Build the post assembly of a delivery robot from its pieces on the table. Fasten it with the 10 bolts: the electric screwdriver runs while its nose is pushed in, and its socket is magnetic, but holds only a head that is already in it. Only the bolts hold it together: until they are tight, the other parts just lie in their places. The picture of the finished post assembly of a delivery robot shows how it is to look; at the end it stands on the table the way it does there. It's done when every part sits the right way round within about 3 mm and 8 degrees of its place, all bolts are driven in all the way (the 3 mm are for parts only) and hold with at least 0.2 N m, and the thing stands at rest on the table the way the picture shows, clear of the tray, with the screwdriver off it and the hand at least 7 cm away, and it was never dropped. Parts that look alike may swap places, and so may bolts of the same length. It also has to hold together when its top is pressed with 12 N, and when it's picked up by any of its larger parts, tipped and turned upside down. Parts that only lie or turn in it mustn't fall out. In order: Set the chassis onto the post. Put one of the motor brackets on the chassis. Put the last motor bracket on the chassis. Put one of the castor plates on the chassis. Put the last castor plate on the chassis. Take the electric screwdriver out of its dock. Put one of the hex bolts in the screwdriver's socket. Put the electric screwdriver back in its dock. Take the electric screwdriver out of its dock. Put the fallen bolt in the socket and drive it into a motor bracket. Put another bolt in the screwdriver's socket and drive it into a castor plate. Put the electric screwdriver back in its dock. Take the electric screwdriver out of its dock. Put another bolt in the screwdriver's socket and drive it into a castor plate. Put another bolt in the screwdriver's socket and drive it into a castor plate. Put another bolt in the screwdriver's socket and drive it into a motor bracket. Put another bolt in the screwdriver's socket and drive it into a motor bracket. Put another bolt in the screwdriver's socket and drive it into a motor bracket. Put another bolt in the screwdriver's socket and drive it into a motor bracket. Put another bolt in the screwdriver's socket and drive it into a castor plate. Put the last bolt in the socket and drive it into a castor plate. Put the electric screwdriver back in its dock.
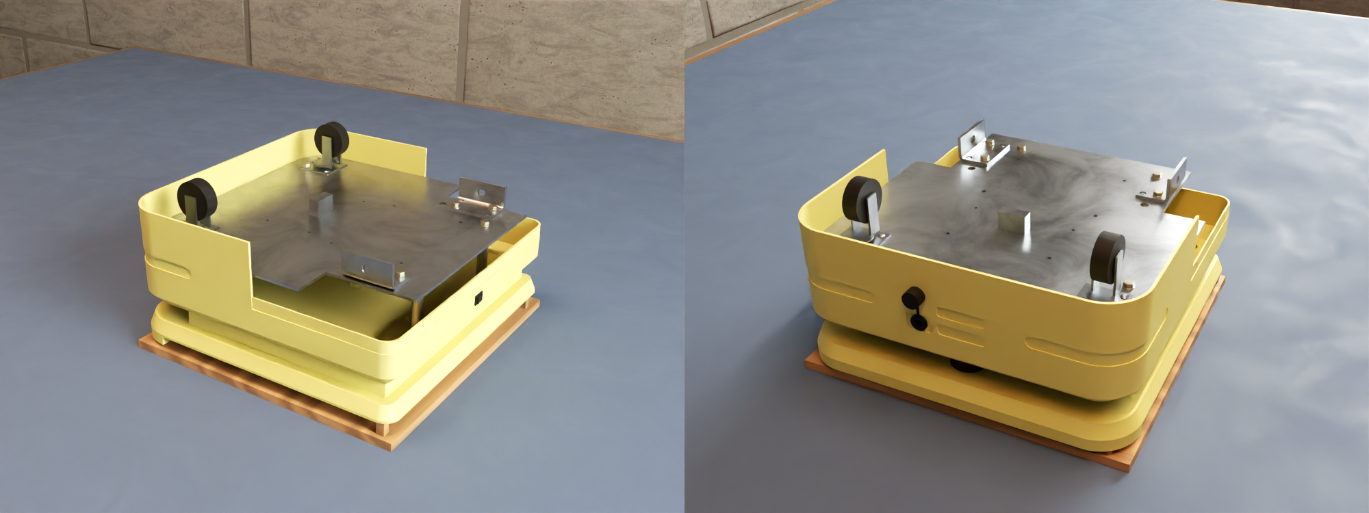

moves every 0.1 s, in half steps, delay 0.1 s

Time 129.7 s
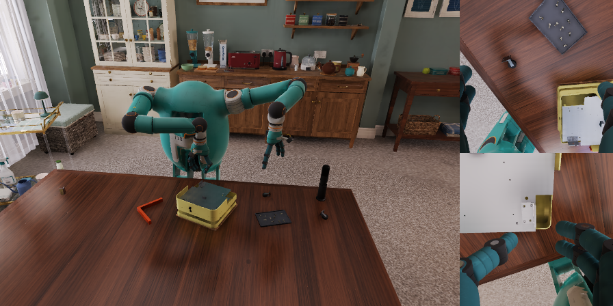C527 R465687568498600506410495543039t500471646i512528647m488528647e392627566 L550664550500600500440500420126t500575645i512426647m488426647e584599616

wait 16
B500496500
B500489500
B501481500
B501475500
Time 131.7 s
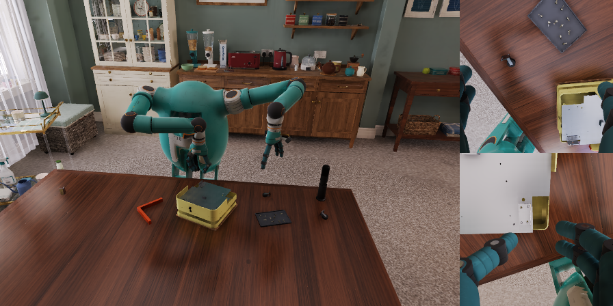C527 R463687568497600506410495543039t500471646i512528647m488528647e390627566 L547664550500600500440500420126t500575645i512426647m488426647e582599616

B501472500
B501473501
B501477501
B501485500
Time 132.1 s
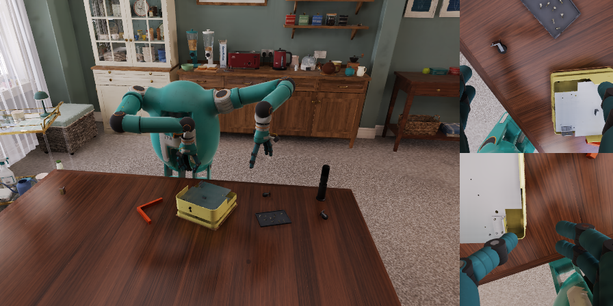C527 R450687569498600506410496543039t500471646i512528647m488528647e379627567 L535664551500600500440500420126t500575645i512426647m488426647e570599617

B500493500
hold
hold
hold
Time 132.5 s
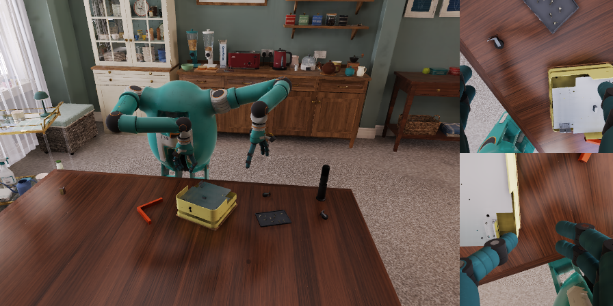C527 R448687569498600506410495543039t500471646i512528647m488528647e374627567 L532664552500600500440500420126t500575645i512426647m488426647e566599618

hold
hold
hold
hold
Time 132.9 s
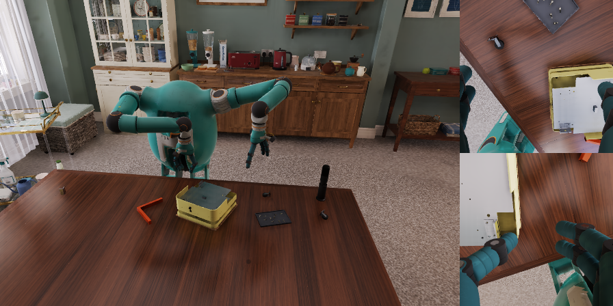C527 R448687569498600506410495543039t500471646i512528647m488528647e375627567 L532664552500600500440500420126t500575645i512426647m488426647e566599618

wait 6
E498499
E482495
E455486
E422476
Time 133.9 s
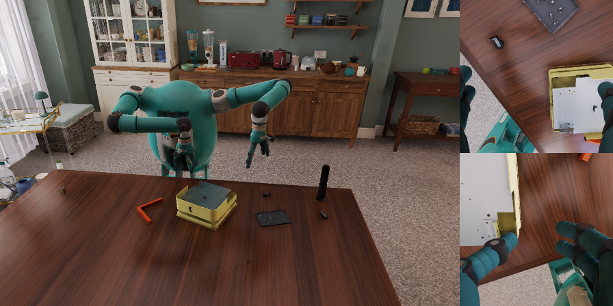C527 R448687569498600506410495543039t500471646i512528647m488528647e375627567 L532664552500600500440500420126t500575645i512426647m488426647e566599618

E391467
E369460
E357456
E358456
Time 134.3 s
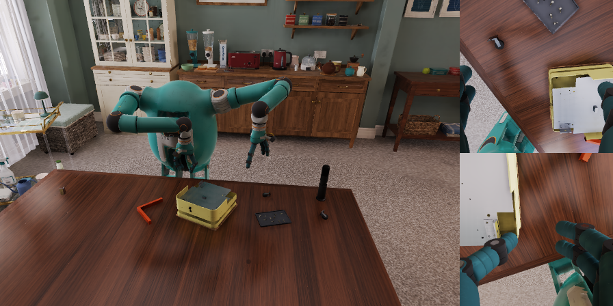C527 R448687569498600506410495543039t500471646i512528647m488528647e375627567 L532664552500600500440500420126t500575645i512426647m488426647e566599618

E371461
E394468
E427478
hold
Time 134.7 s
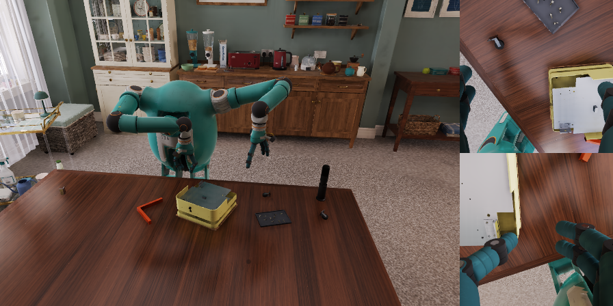C527 R448687569498600506410495543039t500471646i512528647m488528647e375627567 L532664552500600500440500420126t500575645i512426647m488426647e566599618

hold
hold
hold
hold
hold
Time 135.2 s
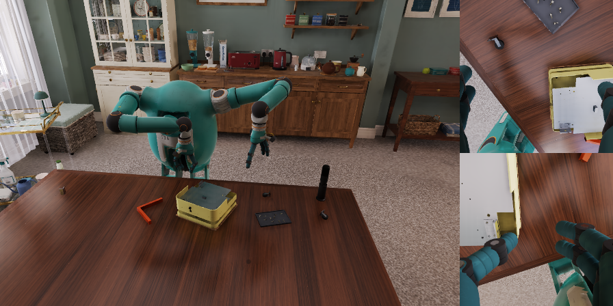C527 R448687569498600506410495543039t500471646i512528647m488528647e375627567 L532664552500600500440500420126t500575645i512426647m488426647e566599618

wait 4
Rt500498500i500501500m500501500
R489500500500504500500t500490500i500509500m500509500
R469502500499508501500t500488500i500512500m500512500
R445506502499516501500
R421510504499524501500
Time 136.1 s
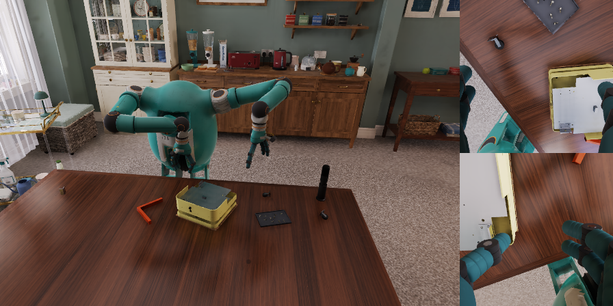C527 R443688569497600505412495547057t500462646i512537647m488537647e372627567 L532664552500600500440500420126t500575645i512426647m488426647e566599618

R408514505497528500500
R402516506499530501500
R403514508500530500500
R404512507500528500500
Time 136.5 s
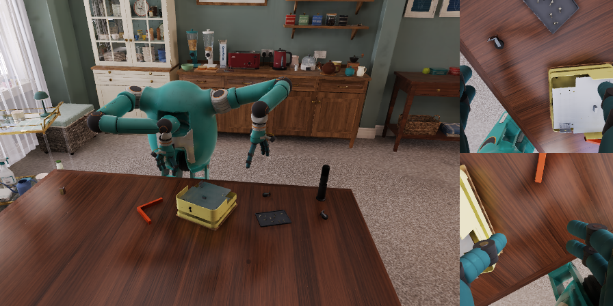C527 R423691570498600504424496565063t500459646i512540647m488540647e352628570 L532664552500600500440500420126t500575645i512426647m488426647e566599618

R404512504499528501500
R404516501500530503500
R405516497500530503500
R405516491499530501500
